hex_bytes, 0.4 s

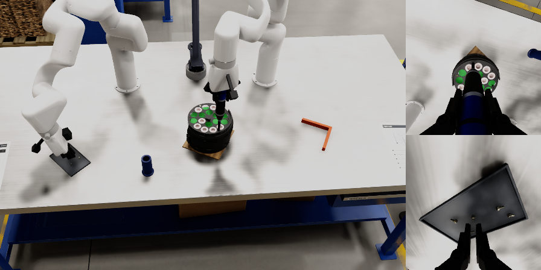R -506 1293 1026, 25 97 6, -23 0 97, 8. L 84 1024 1080, -1 100 -1, -94 -1 -34, 34. Camera 1337, 1 75 66, 100 -2 0

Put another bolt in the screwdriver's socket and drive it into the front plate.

801800806800800800E618017FF805800800800FFF
